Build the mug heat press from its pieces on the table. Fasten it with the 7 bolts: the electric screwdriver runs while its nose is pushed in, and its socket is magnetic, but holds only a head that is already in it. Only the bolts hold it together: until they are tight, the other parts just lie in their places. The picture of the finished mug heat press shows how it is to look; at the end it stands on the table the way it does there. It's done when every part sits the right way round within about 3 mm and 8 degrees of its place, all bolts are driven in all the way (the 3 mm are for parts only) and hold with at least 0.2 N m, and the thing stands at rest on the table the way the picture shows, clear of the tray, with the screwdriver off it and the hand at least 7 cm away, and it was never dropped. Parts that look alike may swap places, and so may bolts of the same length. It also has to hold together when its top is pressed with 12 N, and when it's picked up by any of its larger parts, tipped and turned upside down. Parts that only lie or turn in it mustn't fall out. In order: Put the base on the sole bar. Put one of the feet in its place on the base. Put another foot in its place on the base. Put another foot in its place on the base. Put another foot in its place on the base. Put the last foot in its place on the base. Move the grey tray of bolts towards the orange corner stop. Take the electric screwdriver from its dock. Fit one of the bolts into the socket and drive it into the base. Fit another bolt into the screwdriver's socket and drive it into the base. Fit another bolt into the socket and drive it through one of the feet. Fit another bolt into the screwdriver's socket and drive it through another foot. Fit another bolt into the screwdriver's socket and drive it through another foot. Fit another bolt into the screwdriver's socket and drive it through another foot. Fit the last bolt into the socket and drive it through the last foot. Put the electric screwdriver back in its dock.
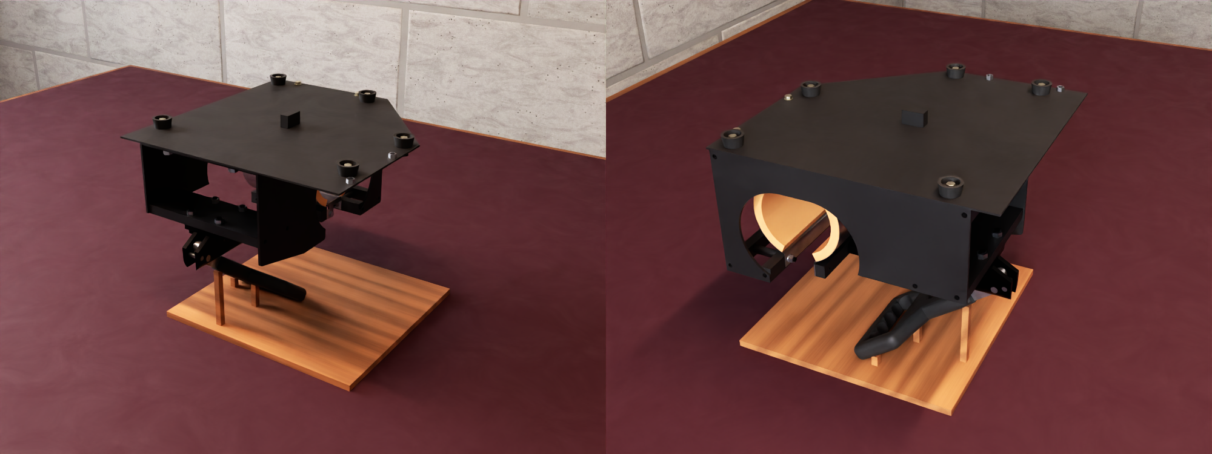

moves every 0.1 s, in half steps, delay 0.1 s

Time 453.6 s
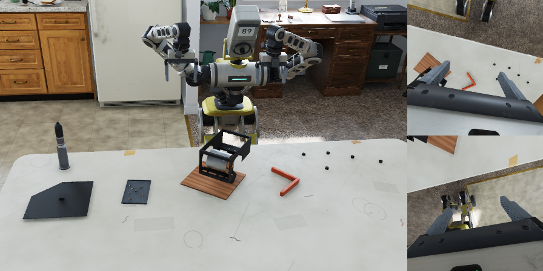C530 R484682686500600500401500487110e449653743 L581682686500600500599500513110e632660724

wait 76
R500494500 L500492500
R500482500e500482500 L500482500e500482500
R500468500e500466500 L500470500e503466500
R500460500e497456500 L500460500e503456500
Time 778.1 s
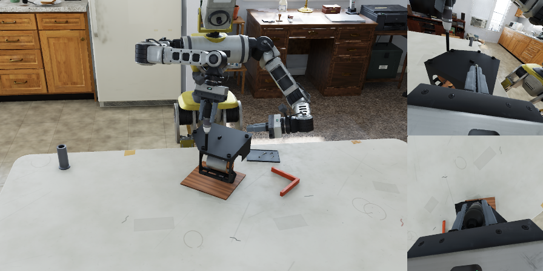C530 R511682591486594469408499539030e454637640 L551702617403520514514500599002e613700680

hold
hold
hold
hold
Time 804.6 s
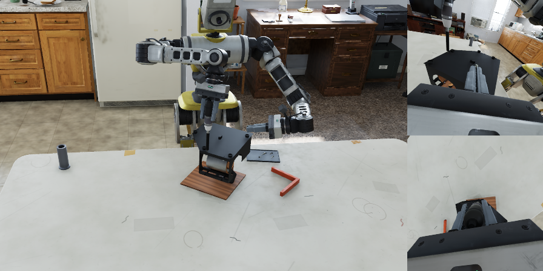C530 R512680591487594469408500539030e455637640 L551702616403520514514500599002e613700680

hold
hold
hold
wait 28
R500500503
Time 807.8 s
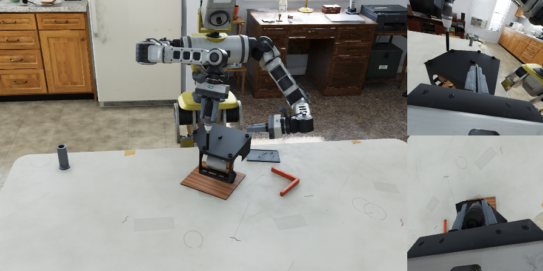C530 R512680591487594469408500539030e455637640 L551702616403520514514500599002e613700680

R499502502
R497504503
R497502503
R496500502
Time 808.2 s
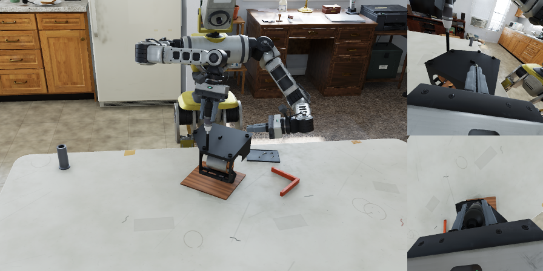C530 R512681592487594469408501539030e454637640 L551702616403520514514500599002e613700680

R496500502
R496500502
R496502502
hold
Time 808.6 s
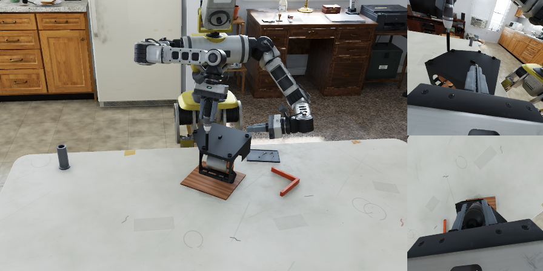C530 R511681592488594469408501539030e453637640 L551702616403520514514500599002e613700680

hold
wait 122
R501502498
hold
R503502497
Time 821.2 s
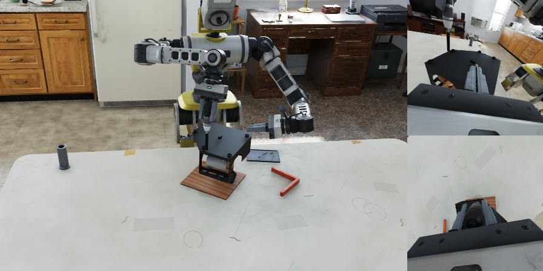C530 R511681592488594469408500539030e453637640 L551702616403520514514500599002e613700680

hold
R501502496
hold
R500502494
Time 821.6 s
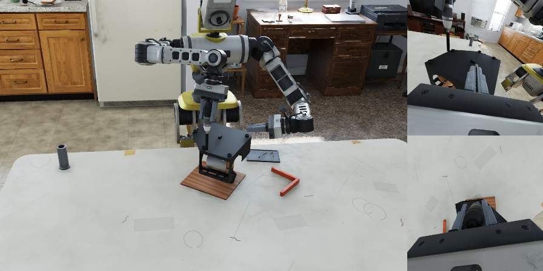C530 R511681591487594470408500539030e454637640 L551702616403520514514500599002e613700680

R501504493
R502502494
hold
hold
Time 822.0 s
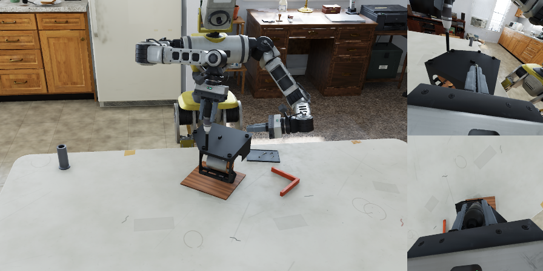C530 R511681591487595470408500539030e454637640 L551702616403520514514500599002e613700680

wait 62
R503502497
R504502498
R506502500
hold
R506502500
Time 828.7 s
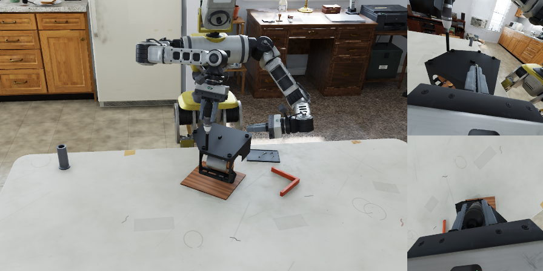C530 R511681591486594470408499539030e455637640 L551702616403520514514500599002e613700680

R506502500
hold
hold
hold
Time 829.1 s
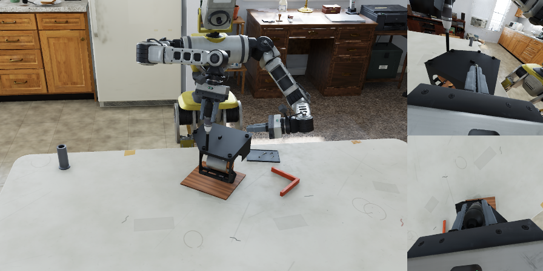C530 R512681591486594469408499539030e455637640 L551702616403520514514500599002e613700680

hold
hold
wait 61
R502502501
R500502503
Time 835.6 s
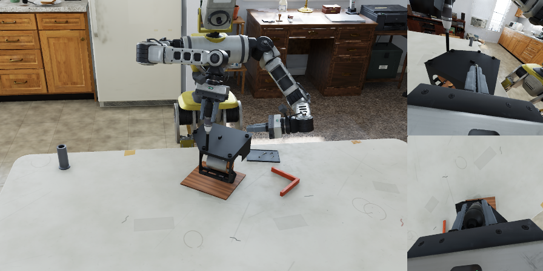C530 R512681591486594469408499539030e455637640 L551702616403520514514500599002e613700680

R499502502
R499500502
R497500503
R497500503
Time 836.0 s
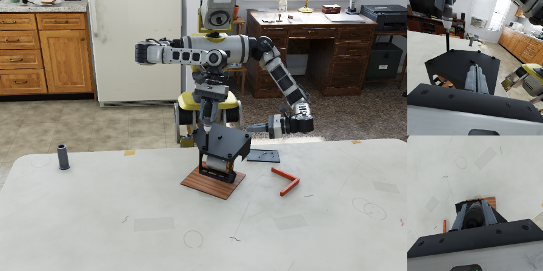C530 R511681591487594468408500539030e454637640 L551702616403520514514500599002e613700680

R496500502
R496502502
R495502503
hold
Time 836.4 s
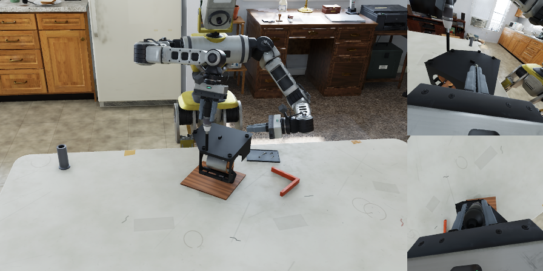C530 R511681592488594468408502539030e453637640 L551702616403520514514500599002e613700680

R497502503
hold
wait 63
R500502500
R501502498
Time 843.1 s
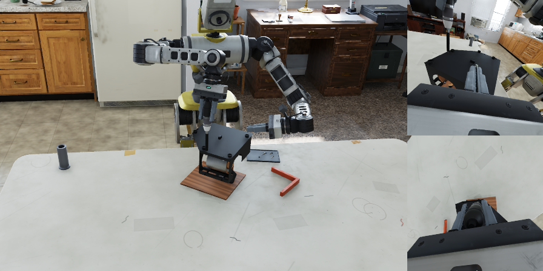C530 R511681592489594468408502539030e452637640 L551702616403520514514500599002e613700680

R501504498
R501508498
R500510500
R500512500
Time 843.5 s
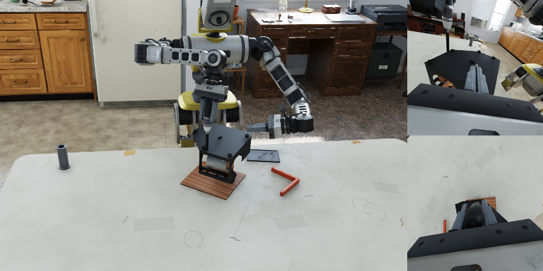C530 R511681591488594469408501539030e453637640 L551702616403520514514500599002e613700680

hold
hold
R500508497
hold
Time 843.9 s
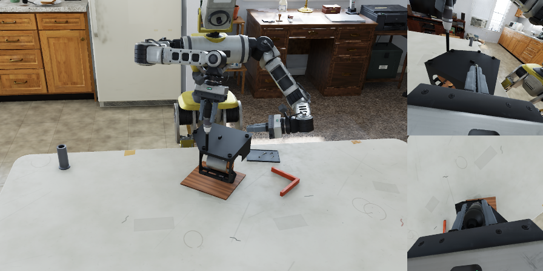C530 R511682591487594468408501539030e453637640 L551702616403520514514500599002e613700680

hold
hold
R500508500
hold
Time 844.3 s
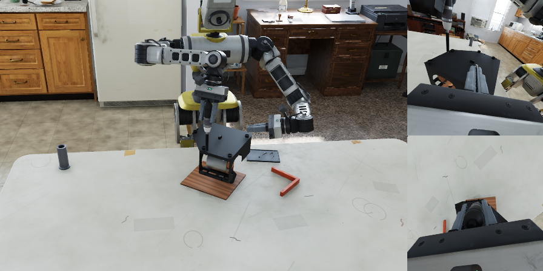C530 R511682591487594469408500539030e454638640 L551702616403520514514500599002e613700680

hold
hold
hold
hold
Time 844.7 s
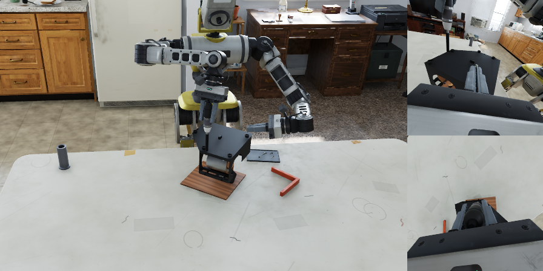C530 R511682591487594469408500539030e453638640 L551702616403520514514500599002e613700680

R500508500
hold
hold
R500508500
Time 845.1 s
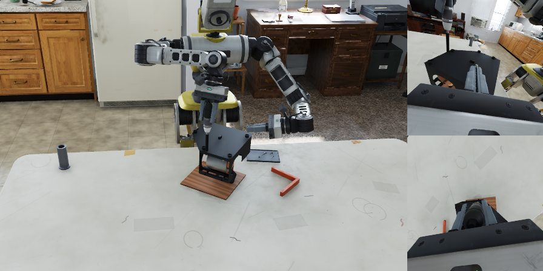C530 R511682591487594468408500539030e453638640 L551702616403520514514500599002e613700680

R500510500e502496501
hold
hold
hold
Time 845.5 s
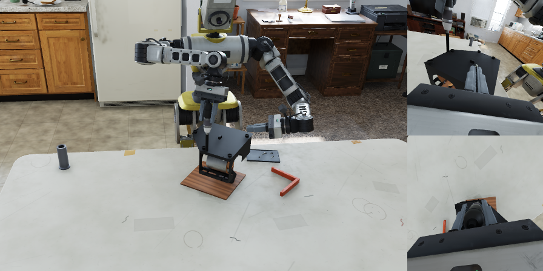C530 R511682591487594468408500539030e453637640 L551702616403520514514500599002e613700680

hold
R501510498
hold
hold
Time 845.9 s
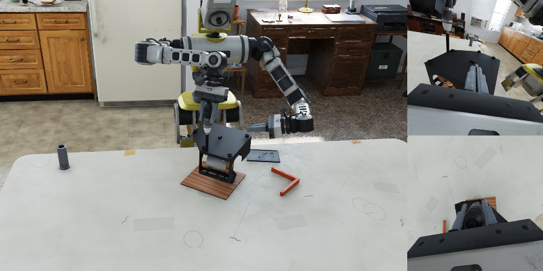C530 R511683591487594469408500539030e454637640 L551702616403520514514500599002e613700680

hold
hold
R500510500
hold
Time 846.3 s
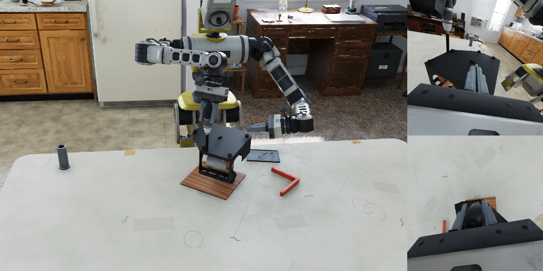C530 R511683591487594469408500539030e454637640 L551702616403520514514500599002e613700680

hold
hold
hold
hold
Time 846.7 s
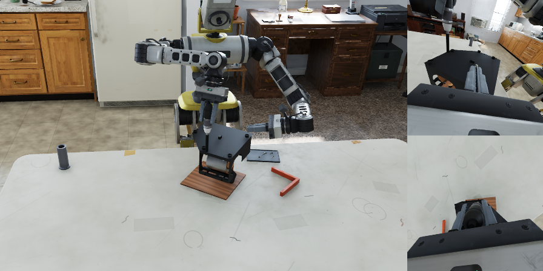C530 R511683591487594469407500538030e453637640 L551702616403520514514500599002e613700680

R497510500
hold
R499510502
hold
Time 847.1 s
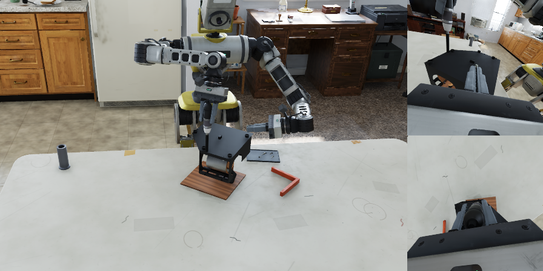C530 R511683592488594468408501539030e453637640 L551702616403520514514500599002e613700680

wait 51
R500506500
R500500500
R500496500
R500494500
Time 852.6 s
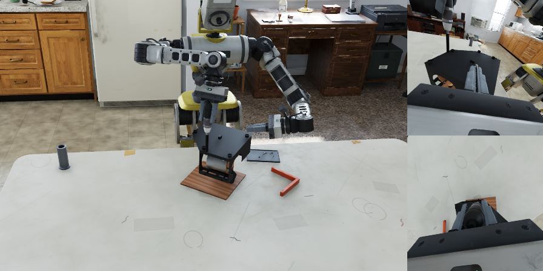C530 R511682592487594468408501539030e453637640 L551702616403520514514500599002e613700680

R500492500
R498488499
R500482500
R502484501
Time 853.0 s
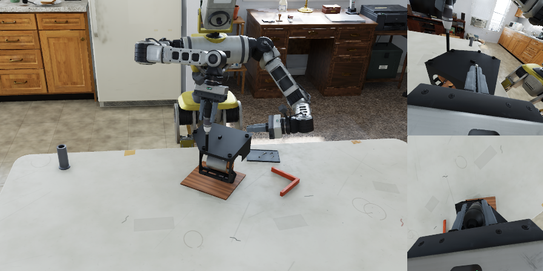C530 R511681591487594469408500539030e453636640 L551702616403520514514500599002e613700680

R502492501
hold
hold
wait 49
R502488501 L492500504
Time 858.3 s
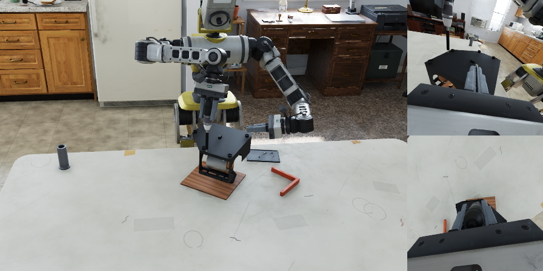C530 R511680591487594469408500539030e454636640 L551702616403520514514500599002e613700680

R502474501 L479500506
R508464509499498502500 L464502509
R519464521500494500500 L451502511
R534466537500488500500 L446500512
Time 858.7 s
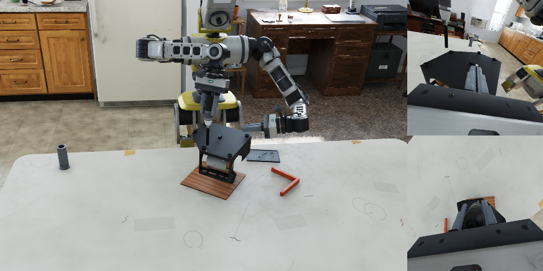C530 R512674593487594469407500537030e455634641 L545702618403520514514500599002e612701680

R547466553500484500500 L447500510
R558464562500482500500 L454500508
R559460563501480498500 L465500507
R556462561503480500500 L481500504
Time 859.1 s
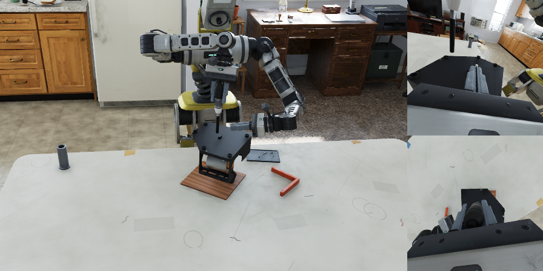C530 R523667604491594467403500526030e459629642 L535702619403520514514500599002e609704680

R549466554502484501500 L493500502
R536476544500488500500
R524484531501492498500
R513492516501494498500
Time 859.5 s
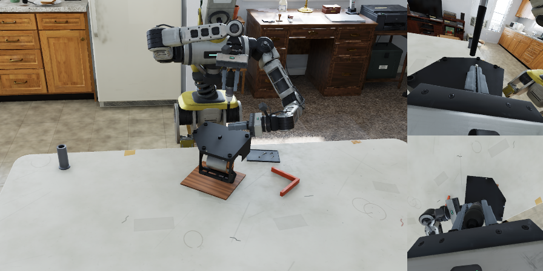C530 R532661615495594467401500515030e465625644 L533702620403520514514500599002e608704680

R505498504500498500500
hold
hold
hold
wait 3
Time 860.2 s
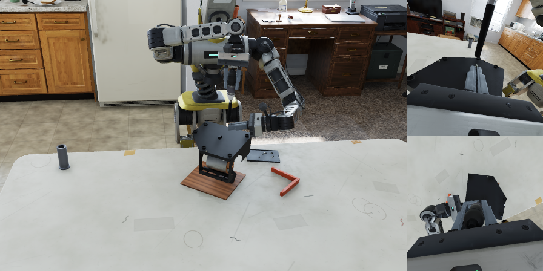C530 R533661616496595468401500514030e466625644 L533702620403520514514500599002e608704680

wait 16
L500500500500500500508
L501492498
L502480494
L502474494
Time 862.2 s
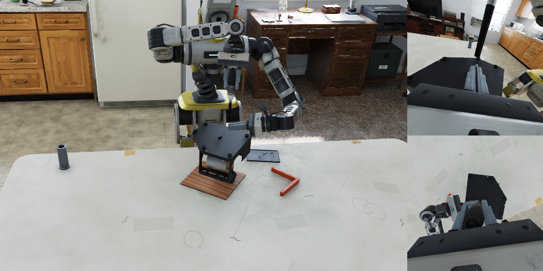C530 R533661616496595468401500514030e466625644 L533702620403520514514500599002e608704680

L501478496
L501480496
L501482496
L500484497
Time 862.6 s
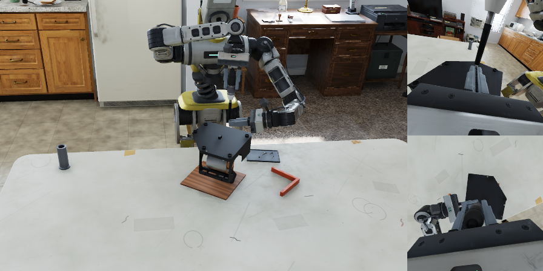C530 R533661616496595468401500514030e466625644 L533697619403520514514500599002e608702678

L500482500
L499484502501500511500
L497486500503500524500
L496488499504500529500
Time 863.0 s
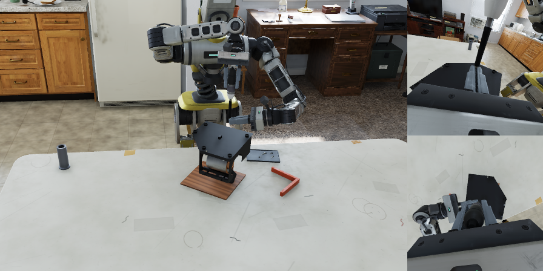C530 R533659616496594467401501514030e466624644 L533695618403519514514500599002e608701678

L496490499504498527500
L497492500502500520500
hold
L500498500500500503508
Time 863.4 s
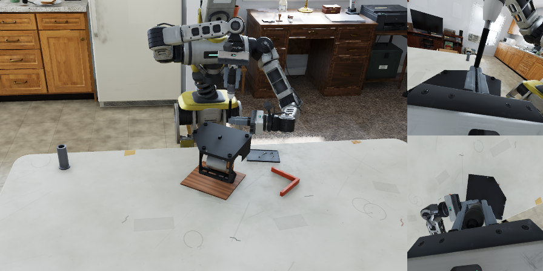C530 R533659616496594467401500514030e466624644 L533694619401501514514500599003e605706680

L500504500500498503500
L500506500
hold
hold
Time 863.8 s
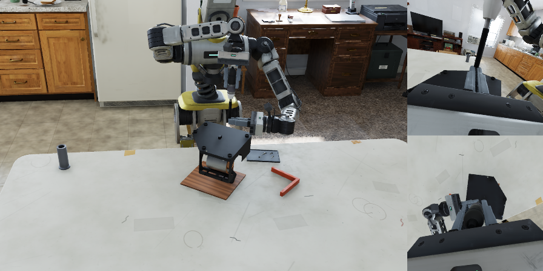C530 R533660616496594467401501514030e466624644 L533695618401500514514500599003e604707680

R499504502
L500498500500500500508
hold
hold
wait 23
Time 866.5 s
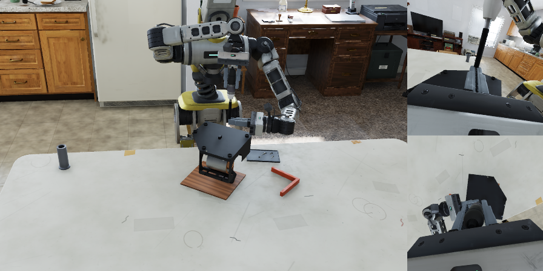C530 R533660616496594467401501514030e466624644 L533695618401500514514500599002e604707680

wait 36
L500498500500500500515
hold
hold
hold
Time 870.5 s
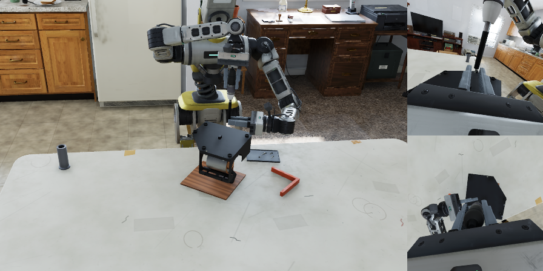C530 R533660616496595468401500514030e466624644 L533694618401500514514500599017e604706680

hold
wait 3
L503500500
L508502499
R501500498 L523500498
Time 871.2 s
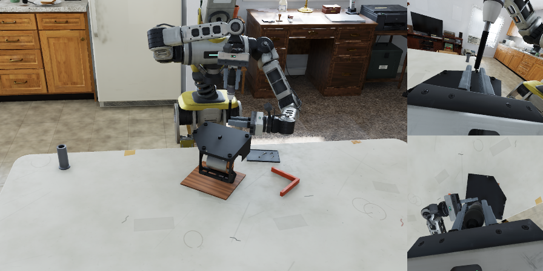C530 R533660616496595468401500514030e466625644 L533695618401500514514500599017e604707680

R500500494500502500500 L541498495501496496500
R496506483500504500500 L550496493504486483500
R491514467500508500500 L538496495508466462500
R487522453500510500500 L525496498508446450500
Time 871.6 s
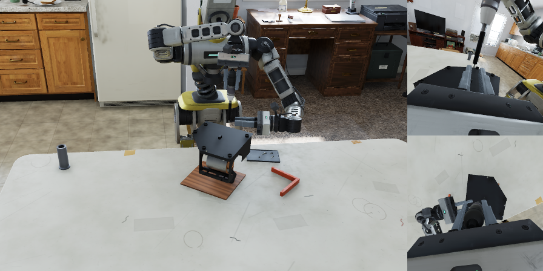C530 R533661614495595468401500515030e466625644 L540694617401505509509498600017e609705682

R485526440500514500500 L521492500507434454500
R483528431500516500500 L520488498504430461500
R484532423500518500500 L516462500488450464500
R485534422497518500500 L512428502473480461500
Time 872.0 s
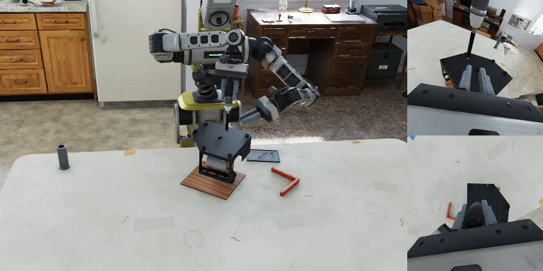C530 R530667602492595469403500525030e467629642 L545693617414538467463497593017e628697693

R488530430497516500500 L509416502463510451500
R492524441500512500500 L508418506461530444500
R495520456500508500500 L513452516459544440500
R496522471498506499500 L522496529459554437500
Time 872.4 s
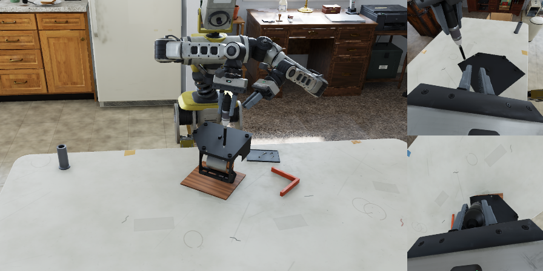C530 R527673586488595470407500536030e473634640 L547677617430555456469533589017e631682686

R497514485 L536540538462560437500
L542566543463564438500
L545584546468566442500
R502498501 L545596549473566446497
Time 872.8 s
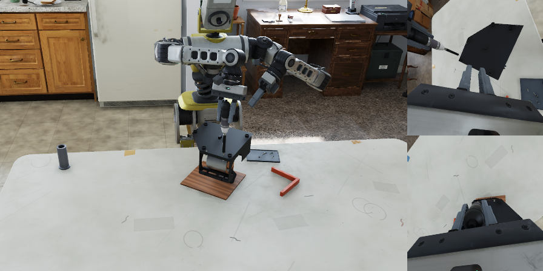C530 R526677582488595470408501539030e475636640 L554683625443574464529558576017e633677686

L545602549479564451500
L547604547482564453500
L549600547485566456500
L551598548488568458500
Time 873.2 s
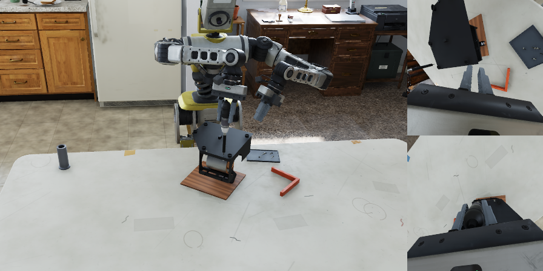C530 R526677582488595470408501539030e475636640 L564704635459587474578548540014e638679695

L551596548491568461500
L550596550495570462500
L548596548498570465500
L545592546499570467497
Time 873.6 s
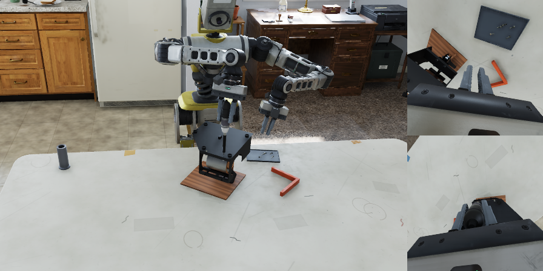C530 R527677582488595470408501539030e475636640 L575725646476596484597523491014e641681703

L540584539502564473500
L534574534504556477500
L526568528505544481500
L522562521504536485500
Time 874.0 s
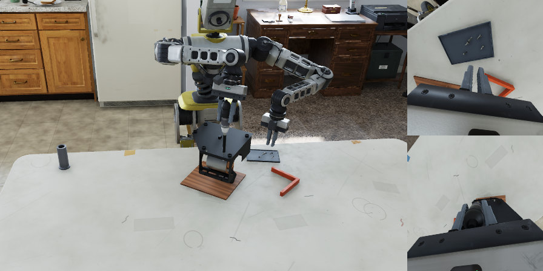C530 R526677582488595470408501539030e475636640 L583744654491599494585505447011e642683707

L514552514503524490500
L508540506501512496500
L503524503501504498500
L500510500
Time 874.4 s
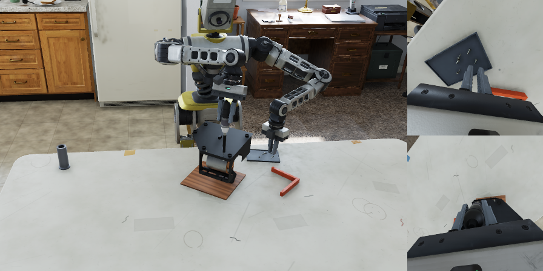C530 R526677582488595470408501539030e475636640 L587755658497600497573500432011e641686707

hold
hold
hold
hold
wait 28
